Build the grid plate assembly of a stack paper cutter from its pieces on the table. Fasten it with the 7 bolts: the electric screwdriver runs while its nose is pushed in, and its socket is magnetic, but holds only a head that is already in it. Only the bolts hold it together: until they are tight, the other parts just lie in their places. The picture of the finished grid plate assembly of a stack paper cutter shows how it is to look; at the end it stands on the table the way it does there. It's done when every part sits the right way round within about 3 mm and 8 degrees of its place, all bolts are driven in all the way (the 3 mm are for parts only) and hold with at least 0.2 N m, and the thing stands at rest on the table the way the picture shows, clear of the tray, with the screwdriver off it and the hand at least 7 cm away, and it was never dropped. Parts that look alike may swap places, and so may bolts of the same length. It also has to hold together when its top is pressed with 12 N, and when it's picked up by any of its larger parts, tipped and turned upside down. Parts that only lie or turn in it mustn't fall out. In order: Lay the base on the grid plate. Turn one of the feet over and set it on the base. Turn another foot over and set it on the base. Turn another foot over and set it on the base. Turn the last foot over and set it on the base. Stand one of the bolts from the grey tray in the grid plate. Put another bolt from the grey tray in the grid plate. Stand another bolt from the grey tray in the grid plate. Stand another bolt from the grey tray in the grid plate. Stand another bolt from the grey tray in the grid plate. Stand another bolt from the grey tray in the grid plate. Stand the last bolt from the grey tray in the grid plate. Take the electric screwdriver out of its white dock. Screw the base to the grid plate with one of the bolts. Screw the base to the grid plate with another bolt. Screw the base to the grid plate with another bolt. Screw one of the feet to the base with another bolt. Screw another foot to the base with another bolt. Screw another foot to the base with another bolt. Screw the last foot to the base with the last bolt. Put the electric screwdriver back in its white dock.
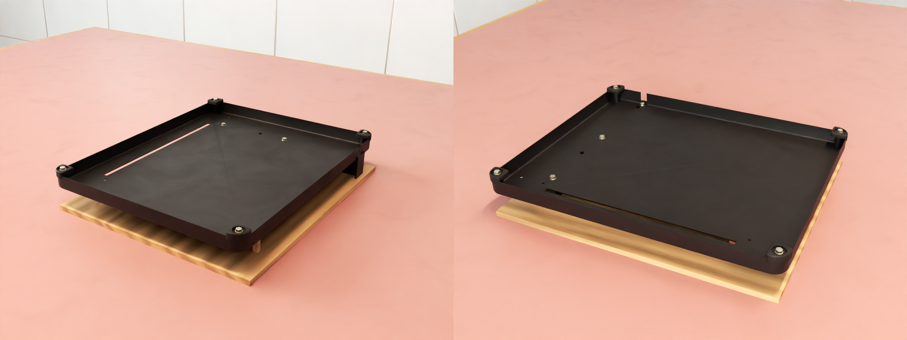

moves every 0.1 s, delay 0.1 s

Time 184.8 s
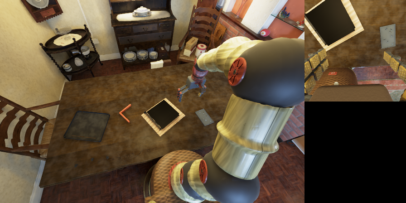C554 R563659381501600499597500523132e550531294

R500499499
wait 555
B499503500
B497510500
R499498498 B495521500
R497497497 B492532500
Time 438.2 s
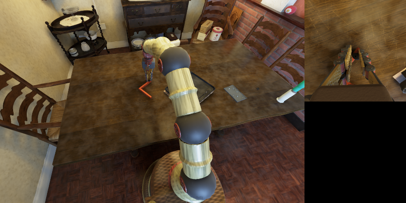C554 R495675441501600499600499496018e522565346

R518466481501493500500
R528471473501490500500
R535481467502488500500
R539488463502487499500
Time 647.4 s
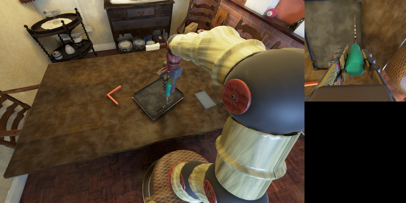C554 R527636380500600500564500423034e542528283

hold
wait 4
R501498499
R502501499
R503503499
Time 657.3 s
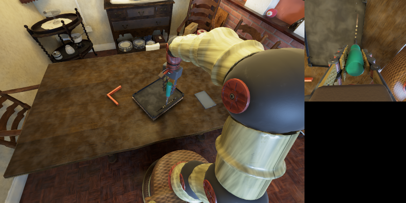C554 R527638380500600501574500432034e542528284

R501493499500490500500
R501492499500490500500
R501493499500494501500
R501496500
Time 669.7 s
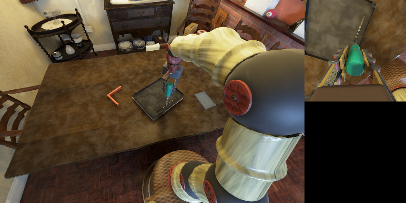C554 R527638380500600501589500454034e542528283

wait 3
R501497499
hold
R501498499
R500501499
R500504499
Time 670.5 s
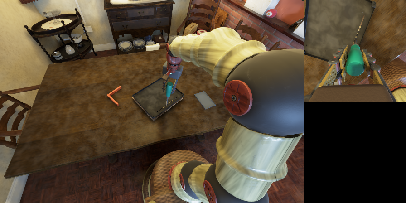C554 R527637380500600501589500454034e542528283

R500504499
R501501500500499501500
hold
hold
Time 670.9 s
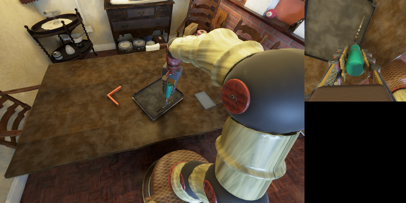C554 R527639380500600501589500454034e542528284

R501499499
hold
hold
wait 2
R501496499
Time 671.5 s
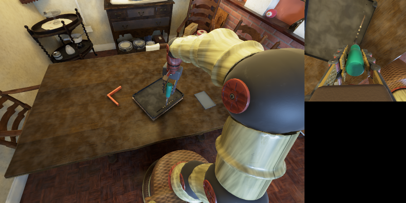C554 R527639380500600501589500455034e542528284

R501492499
R501491500
hold
R501497499
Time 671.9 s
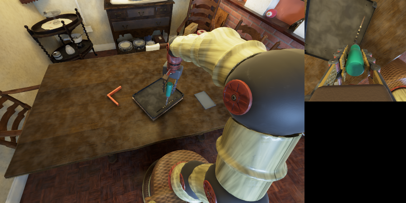C554 R527637380500600501589501455034e542528283

hold
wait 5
R501501499
R501504499
R501505499
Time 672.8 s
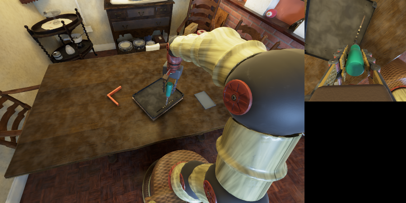C554 R527638380500600501589501455034e542528283

hold
hold
hold
hold
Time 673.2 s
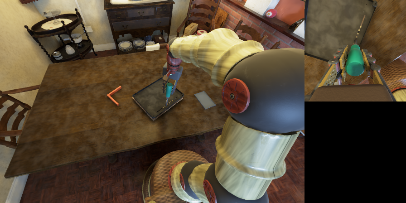C554 R527639380500600501589501455034e542528284

hold
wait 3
R501497499
R501494499
R501492500
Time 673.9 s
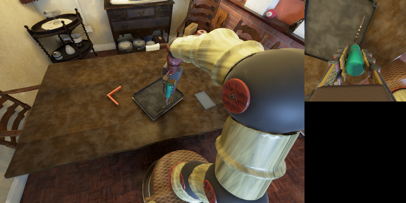C554 R527639380500600500589501455034e542528284

R501492500
hold
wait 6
R501499499
R501502499
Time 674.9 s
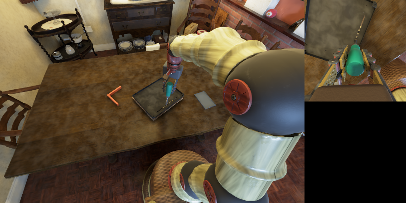C554 R527637380500600501589501455034e542528283

R502505499
R502504499
hold
hold
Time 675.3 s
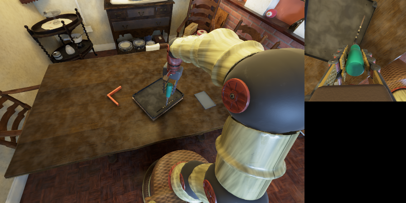C554 R528639380500600500589501455034e542528284

hold
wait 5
R501498499500498500500
R500495499500493500500
R500492499500489500500
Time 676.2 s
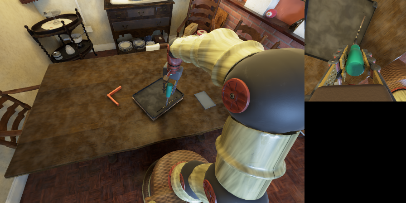C554 R528639380500600500590501456034e542528284

R501491500500490500500e499496503
R501494499
hold
hold
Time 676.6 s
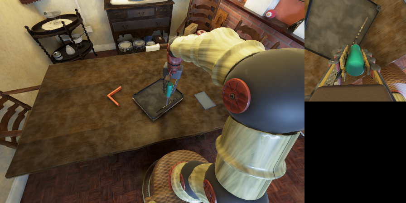C554 R528639380500600500594500466034e542528284

hold
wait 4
R501499500
R501503500
R501505500
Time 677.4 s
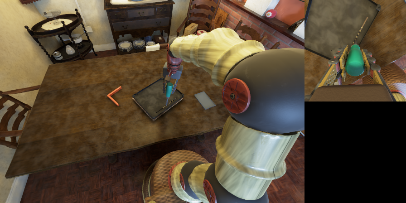C554 R527639380500600500594500466034e542528284

R501503499
hold
hold
hold
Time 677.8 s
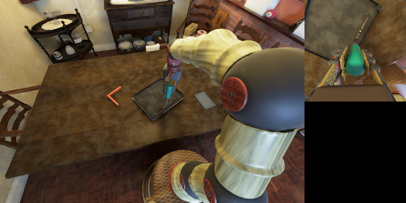C554 R528641380500600500594500466034e542529284

hold
hold
hold
hold
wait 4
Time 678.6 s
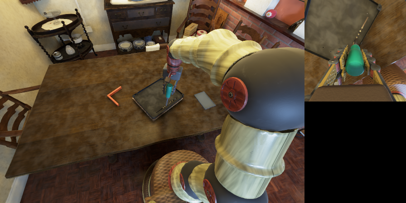C554 R528641380500600500594500466034e542529284

hold
hold
hold
hold
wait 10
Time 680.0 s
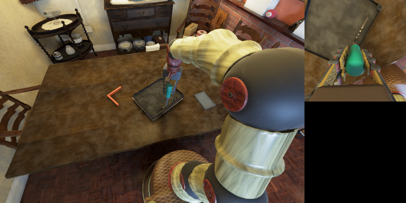C554 R528641380500600500594500466034e542529284

hold
hold
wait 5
R501496500
R500494500
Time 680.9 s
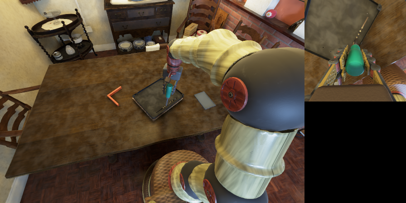C554 R528641380500600500594500466034e542529284

R501491499
R501489498
R501485499
R498482500
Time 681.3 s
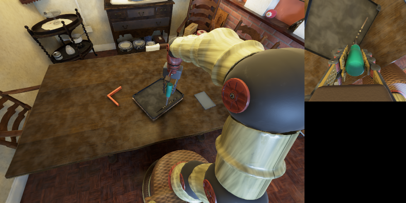C554 R528638380500600500594500466034e542528283

R491479502
R480479504
R467483507500499500500
R457488511
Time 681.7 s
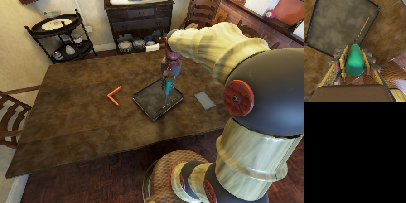C554 R523631381500600500594500466034e542527283

R451492513
R450496513
R453502512
R459506510
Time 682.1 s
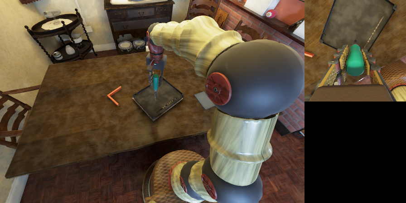C554 R505628386501600500594499467034e537529290

R471507507
R483506504501501501500
R494502501
R499499499
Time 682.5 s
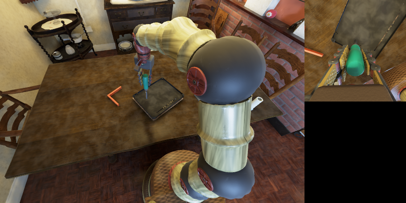C554 R492632389500600500594500466034e532531296

hold
hold
hold
hold
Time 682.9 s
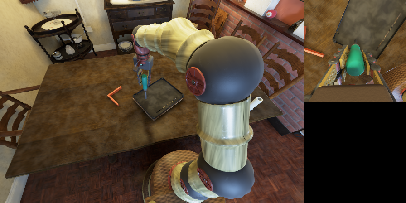C554 R491632389500600501594500466034e531531296

hold
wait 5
R501500498
R499506494
R497512490
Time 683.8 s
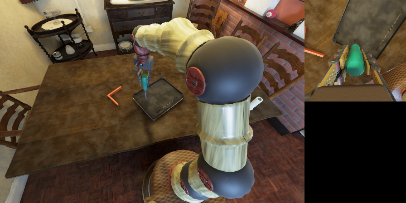C554 R491632389500600501594500466034e531531296

R497510491
R500503495
hold
hold
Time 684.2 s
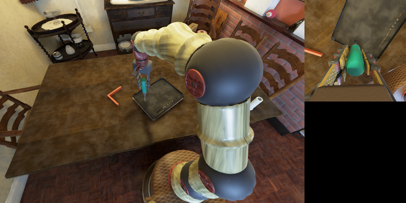C554 R489637386500600501594500466034e531531296

hold
hold
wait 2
R501498499
R501500499
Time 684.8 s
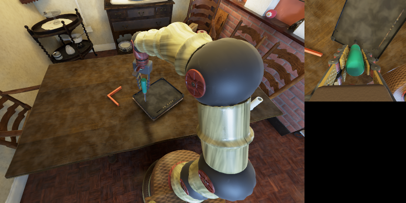C554 R490637386500600501594500466034e531531295

R500503499
R500504499
R501502499
hold
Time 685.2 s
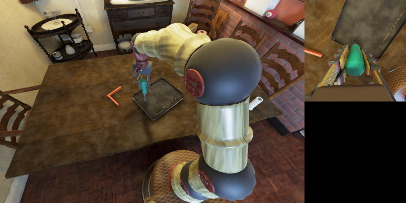C554 R489638386500600501594500466034e531532296

hold
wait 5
R501499499
R501495499
R501492498
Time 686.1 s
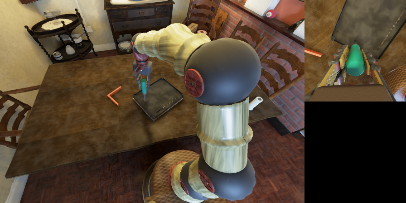C554 R489638387500600501594500466034e531532296

hold
hold
hold
R501497500
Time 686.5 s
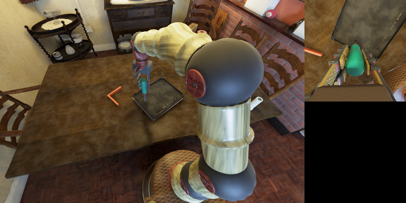C554 R489637386500600501594500466034e531531295

hold
hold
hold
hold
R502498499
